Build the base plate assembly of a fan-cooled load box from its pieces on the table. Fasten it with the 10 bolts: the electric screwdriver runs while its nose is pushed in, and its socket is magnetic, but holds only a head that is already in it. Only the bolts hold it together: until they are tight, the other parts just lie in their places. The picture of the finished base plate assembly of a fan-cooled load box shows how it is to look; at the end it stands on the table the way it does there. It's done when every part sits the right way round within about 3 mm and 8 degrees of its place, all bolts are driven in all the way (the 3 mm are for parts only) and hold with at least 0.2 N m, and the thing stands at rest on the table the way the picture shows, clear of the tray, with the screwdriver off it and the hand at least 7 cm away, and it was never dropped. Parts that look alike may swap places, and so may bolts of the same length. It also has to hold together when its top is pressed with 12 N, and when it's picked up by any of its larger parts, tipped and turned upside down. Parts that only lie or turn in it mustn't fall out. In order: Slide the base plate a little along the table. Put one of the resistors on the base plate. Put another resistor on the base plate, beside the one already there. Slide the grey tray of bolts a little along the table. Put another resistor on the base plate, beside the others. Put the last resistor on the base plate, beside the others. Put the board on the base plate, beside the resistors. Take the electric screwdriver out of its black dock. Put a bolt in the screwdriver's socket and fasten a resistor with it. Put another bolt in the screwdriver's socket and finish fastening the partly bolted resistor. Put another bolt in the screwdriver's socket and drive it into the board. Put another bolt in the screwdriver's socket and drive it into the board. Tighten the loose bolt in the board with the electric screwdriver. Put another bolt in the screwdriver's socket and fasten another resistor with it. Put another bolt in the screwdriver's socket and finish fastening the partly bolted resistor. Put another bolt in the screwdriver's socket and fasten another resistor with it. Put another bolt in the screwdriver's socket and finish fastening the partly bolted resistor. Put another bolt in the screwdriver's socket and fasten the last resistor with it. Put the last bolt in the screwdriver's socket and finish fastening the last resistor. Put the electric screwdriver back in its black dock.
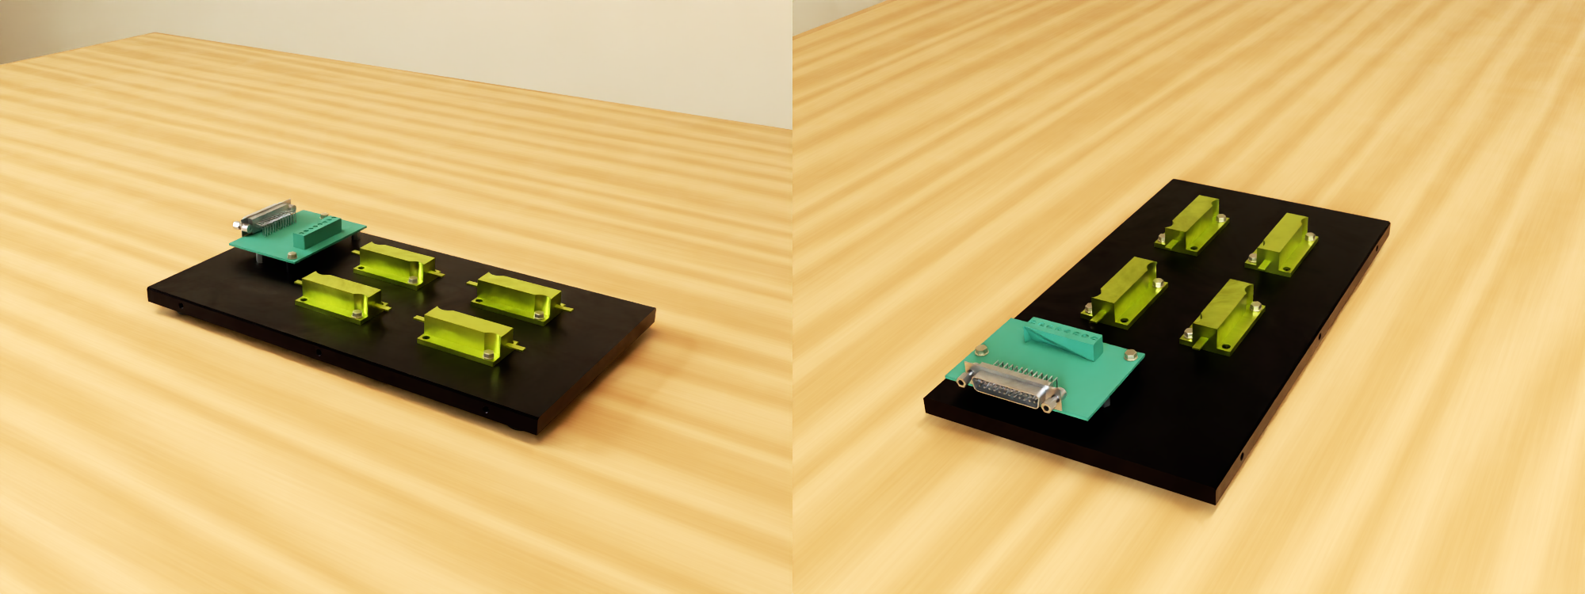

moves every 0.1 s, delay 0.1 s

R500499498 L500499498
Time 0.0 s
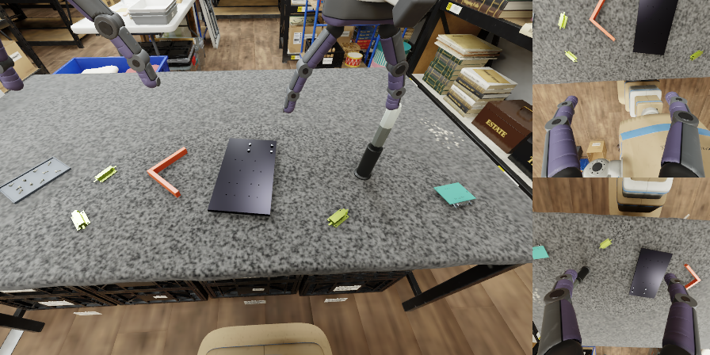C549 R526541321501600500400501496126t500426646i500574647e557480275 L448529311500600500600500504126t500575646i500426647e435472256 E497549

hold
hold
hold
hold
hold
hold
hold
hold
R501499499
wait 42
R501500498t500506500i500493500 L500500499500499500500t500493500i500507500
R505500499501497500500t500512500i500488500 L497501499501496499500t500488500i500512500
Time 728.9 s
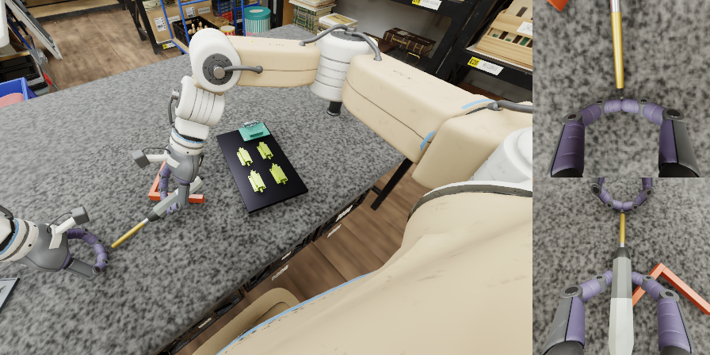C552 R447604314457585469441500581020t500482645i500519646e531544341 L416618291523595519560501420000t500507630i500495631e382539228 E463552

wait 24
R500498499
R500500497
R499503496
R498502496
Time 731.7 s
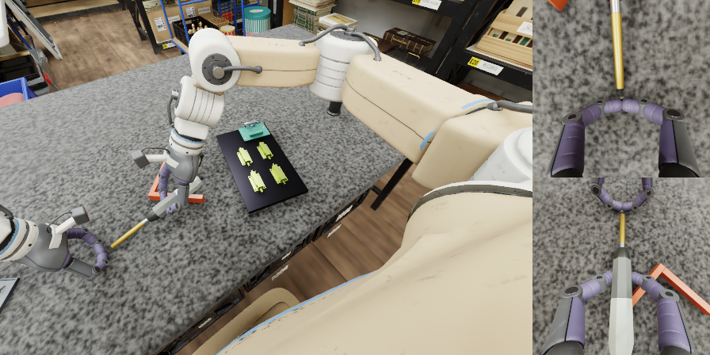C552 R447604313457585469441500581020t500482645i500519646e531544341 L416618291523595519560501420000t500508630i500495631e382539228 E463552

R498501497
R498500497
R498499497
R498498497
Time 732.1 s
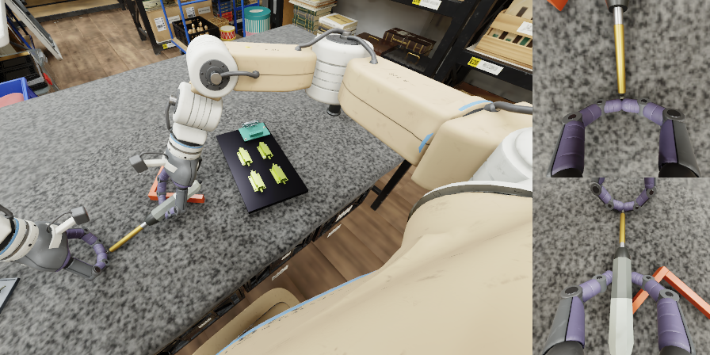C552 R446605312457585469441500581020t500482645i500519646e529545341 L416618291523595519560501420000t500508630i500495631e382539228 E463552

R498498497
R498499497
R497499496 Li500506496
R497499496
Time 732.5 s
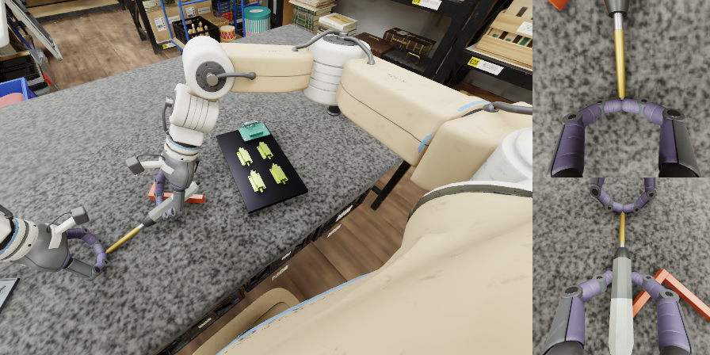C552 R444606311457585469441500581020t500482645i500519646e528545340 L415618291523595519560501420000t500508630i500495631e382539228 E463552

R498498496 L501501499t500497499i500507495
R497498496 Lt500496499i500508495
R496498496 Lt500496498i500509494
R496499496 Lt500495498
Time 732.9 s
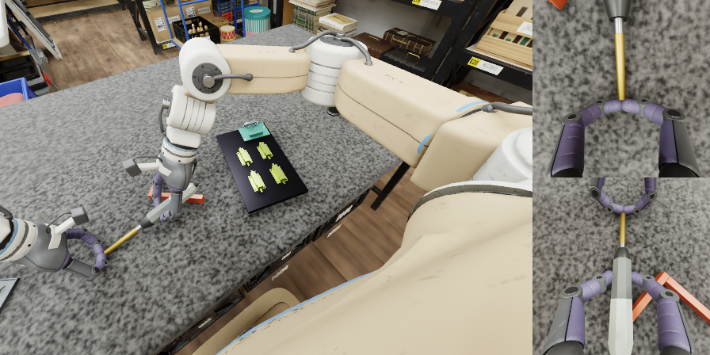C552 R443606311457585469441500581020t500482645i500519645e527545340 L415618291523595519560501420000t500508630i500495630e381539228 E463552

R496499495 L502500500i500510493
R497499495 L502499500
R497498495 L504500500i500510494
L504500500t500497499i500508495
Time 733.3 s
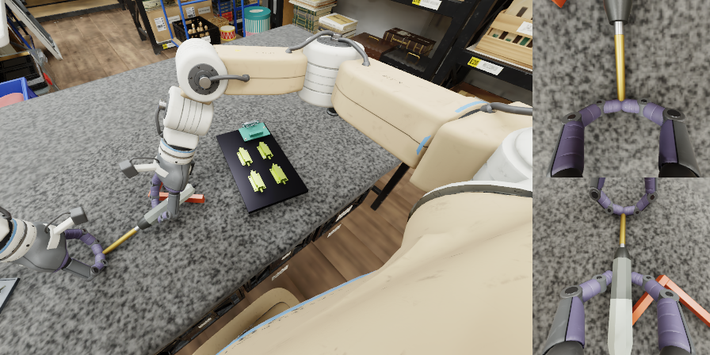C552 R442606310457585469441500581020t500482645i500519645e526545339 L415618291523595519560501420000t500507629i500494630e382539228 E463552

Lt500498500i500506496
hold
R499499497
R501499499
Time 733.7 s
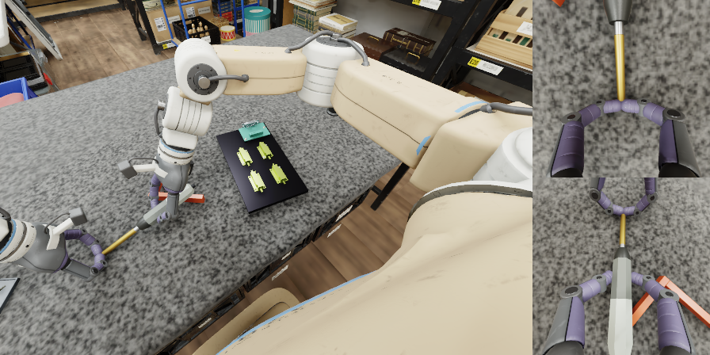C552 R442606310457585469441500581020t500482645i500518645e526545339 L415618291523595519560501420000t500507629i500494630e381539228 E463552

R503499500
R504498501
R504498501
R503498501 Li500507496
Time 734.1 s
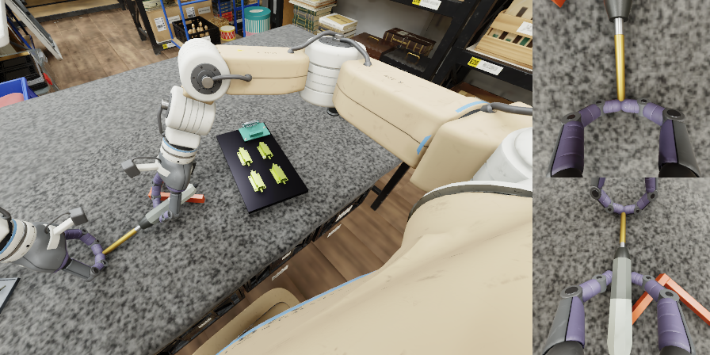C552 R443606310457585469441499581020t500482645i500518645e527546340 L415618291523595519560501420000t500507629i500494630e382539228 E463552

R502498500 Lt500497499i500508495
Li500509495
Lt500496498i500510494
hold
Lt500495498
L502501499
hold
L502500499t500496499
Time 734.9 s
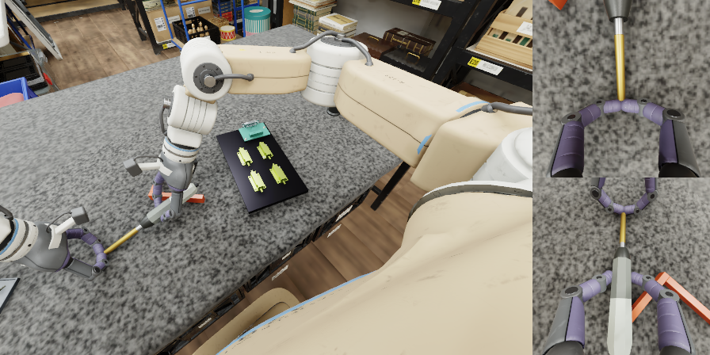C552 R444606311457585469441500581020t500482646i500518645e528546340 L415618291523595519560501420000t500507629i500494630e382539228 E463552

Lt500498500i500507496
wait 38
Rt500533482 L501500499t500499500i500504498
L501499499t500500499i500501500
R502498500 L500497499t500502500i500498500
R503497500 L499493498t500504500i500495500
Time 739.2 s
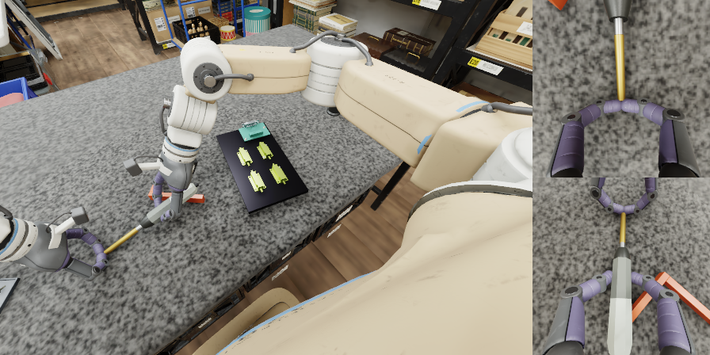C552 R444606311457585469441500581020t500482646i500518645e528546340 L415618291523595519560501420000t500507629i500494630e382539228 E463552

R505494502 L497489497500502500500t500502500i500498500
R506490503 L494488495501506501500t500503500i500495500
R509485506 L491487494502514502500t500503500
R513479509501499501500 L488487493502522502500
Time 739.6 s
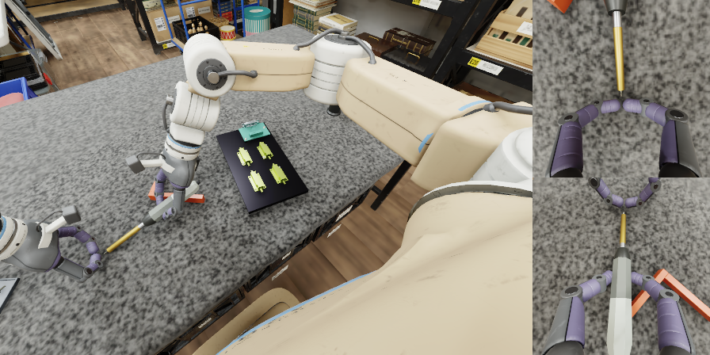C552 R445604312457585469441500581020t500482646i500518645e529545340 L414615290524595519557502418003t500511629i500491630e381537227 E463552

R516474513503495502500 L484489493502530503500
R519470518507490503500 L481492493503538504500
R520468523511484505500 L480495493504544505500e507484508
R521469526515478507500e520468504 L479497491505547505500
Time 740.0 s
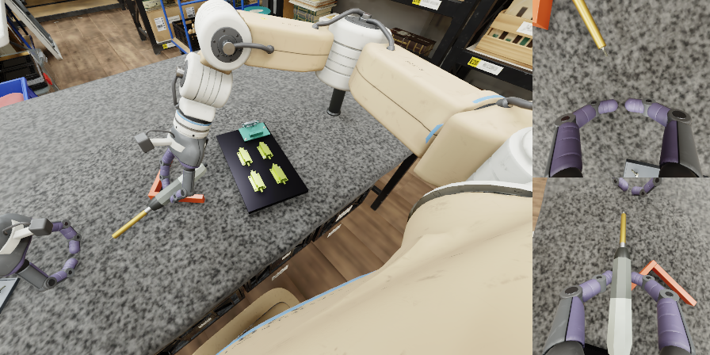C552 R452594317457585470435494576020t500482646i500518645e535539343 L407611287526596512517507402009t500513630i500487630e381532226 E463552

R522472528520472509500e523463502 L478497490505549506500
R521472529523467511500 L479496491505550506500e510486512
R523480526524464511500e523481500 L480501490505550506500
R523481524526463511500 L478500490505550506500
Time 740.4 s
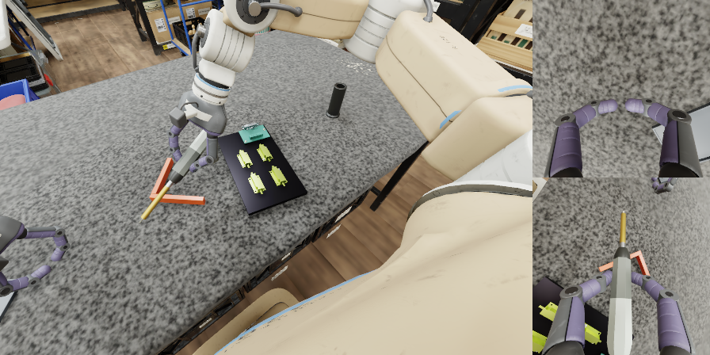C552 R460585329456587477415467541020t500482646i500518645e545528345 L398611284523597502449513415009t500513630i500487630e384525230 E463552

R522477518526463512500 L478494492505549506500
R525481511525463511500 L480497491504549506500
R526480507525463512500 L480497492505550506500
R527480503525464512500i500455469 L480498491505549506500e501494498
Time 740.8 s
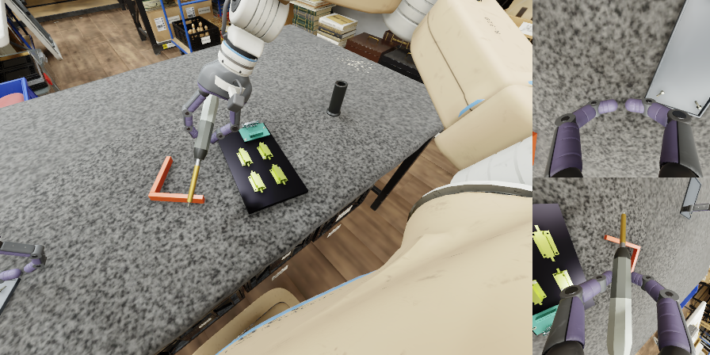C552 R470576338451586485417449476020t500482646i500518645e559522344 L388610280513599495404511473009t500513630i500487630e386520231 E463552

R531480499526463512500 L479499490504547505500e496499494
R535482496526463512500 L482501490504543505500e494503493
R538485494525463512500 L485501492504535504500
R542488493525463511500 L488502494503528503500
